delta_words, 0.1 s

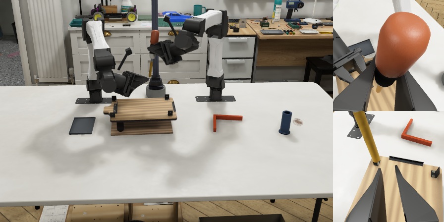R -87 622 1567, 86 41 31, 40 -16 -90, 19. L -61 506 1623, -86 44 27, 41 27 87, 29. Camera 835, 0 44 90, 100 0 0

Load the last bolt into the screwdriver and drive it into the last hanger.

R right 15 down 13 near 17 ccw 2 tipleft 7 L right 15 down 19 away 6 tipaway 2 ccw 1 tipright 1 close 10
